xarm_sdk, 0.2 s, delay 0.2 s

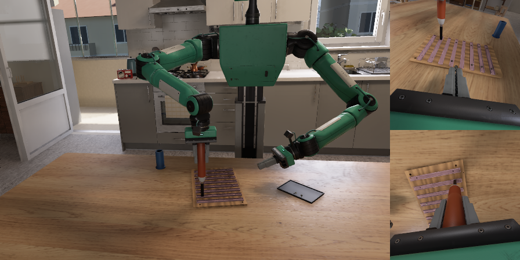R 665 -185 168, -1 -1 -100, 20 -98 0, 29. L 531 38 86, 26 -90 -35, -96 -27 -2, 2. Base. Camera 1617 -31 606, -93 -17 -32, -17 99 -4
right.set_servo_cartesian([665.0, -185.2, 168.1, 179.8, 0.8, 11.7])
right.set_gripper_position(226)
left.set_servo_cartesian([530.6, 38.2, 85.6, -176.1, -69.8, -78.0])
left.set_gripper_position(14)
base.move(0.0, 0.0, 0.0)

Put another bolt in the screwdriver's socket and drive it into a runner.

right.set_servo_cartesian([663.9, -186.3, 163.1, 180.2, 0.5, 11.7])
right.set_gripper_position(0)
left.set_servo_cartesian([535.7, 3.6, 81.3, -180.3, -78.1, -73.0])
left.set_gripper_position(3)
base.move(0.0, -0.1, 0.0)
